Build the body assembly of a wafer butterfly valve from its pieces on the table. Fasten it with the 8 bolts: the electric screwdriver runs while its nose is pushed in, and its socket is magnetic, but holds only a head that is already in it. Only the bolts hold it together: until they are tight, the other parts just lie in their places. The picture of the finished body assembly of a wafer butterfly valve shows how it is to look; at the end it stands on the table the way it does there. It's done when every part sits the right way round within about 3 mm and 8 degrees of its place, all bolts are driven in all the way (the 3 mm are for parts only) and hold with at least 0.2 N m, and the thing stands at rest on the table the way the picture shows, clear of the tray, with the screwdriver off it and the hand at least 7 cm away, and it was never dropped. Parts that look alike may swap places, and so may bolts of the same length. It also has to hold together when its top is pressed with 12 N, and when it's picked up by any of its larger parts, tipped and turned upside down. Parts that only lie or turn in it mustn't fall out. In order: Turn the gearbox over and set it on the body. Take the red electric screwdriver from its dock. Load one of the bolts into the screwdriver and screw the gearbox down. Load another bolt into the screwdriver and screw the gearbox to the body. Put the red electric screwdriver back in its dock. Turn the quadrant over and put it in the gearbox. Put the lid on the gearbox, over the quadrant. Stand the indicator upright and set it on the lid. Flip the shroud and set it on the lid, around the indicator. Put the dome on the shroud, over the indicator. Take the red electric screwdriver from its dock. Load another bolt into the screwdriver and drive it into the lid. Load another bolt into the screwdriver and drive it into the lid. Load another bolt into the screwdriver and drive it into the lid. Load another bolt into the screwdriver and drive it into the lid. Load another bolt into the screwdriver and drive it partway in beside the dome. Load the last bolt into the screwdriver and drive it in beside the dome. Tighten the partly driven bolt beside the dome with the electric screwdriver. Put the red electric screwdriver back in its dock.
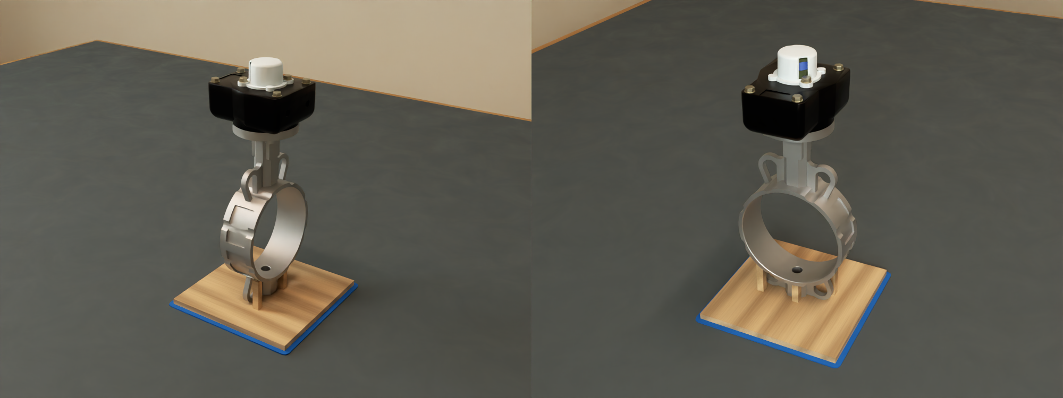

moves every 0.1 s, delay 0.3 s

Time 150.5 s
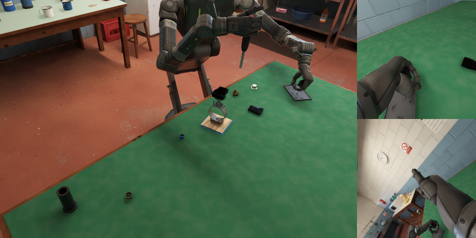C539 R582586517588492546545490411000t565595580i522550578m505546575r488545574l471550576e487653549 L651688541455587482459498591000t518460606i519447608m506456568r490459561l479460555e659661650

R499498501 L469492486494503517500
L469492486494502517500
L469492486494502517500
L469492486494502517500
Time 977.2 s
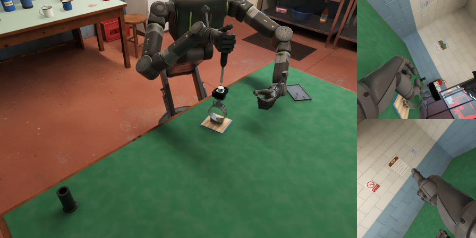C539 R563600500595492470469489405000t566595580i522541570m505537567r489536567l471547573e464656540 L587667497406475478478498598004t518466606i518439608m506456574r490460566l479461560e639641595

hold
hold
hold
hold
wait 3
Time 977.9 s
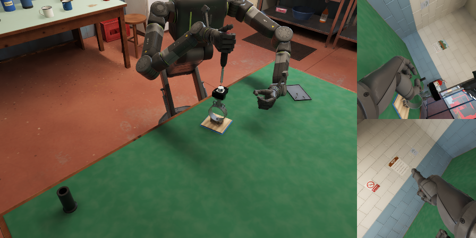C539 R563600500595492470469489405000t566595580i522541570m505537567r489536567l471547573e464656540 L587667497406475478478498598004t518466606i518439608m506456574r490460566l479461560e639641595

hold
hold
hold
hold
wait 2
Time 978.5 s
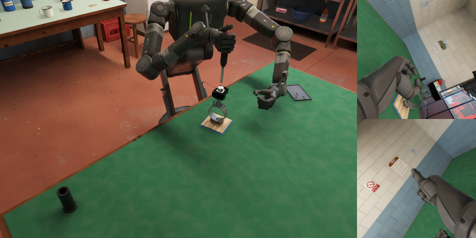C539 R563600500595492470469489405000t566595580i522541570m505537567r489536567l471547573e464656540 L587667497406475478478498598004t518466606i518439608m506456574r490460566l479461560e639641595

hold
hold
hold
hold
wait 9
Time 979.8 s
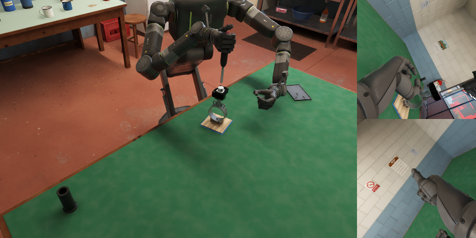C539 R563600500595492470469489405000t566595580i522541570m505537567r489536567l471547573e464656540 L587667497406475478478498598004t518466606i518439608m506456574r490460566l479461560e639641595

R499499502
R498500503
R498501503
R499502502
hold
R500501501
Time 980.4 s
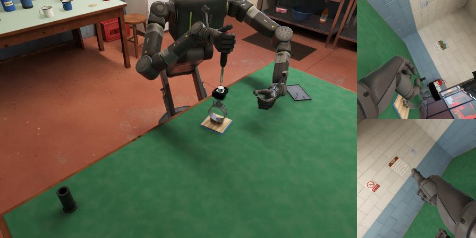C539 R563601500595492470469489405000t566595580i522541570m505537567r489536567l471547573e464656540 L587667497406475478478498598004t518466606i518439608m506456574r490460566l479461560e639641595

hold
R499500501
hold
R499499500
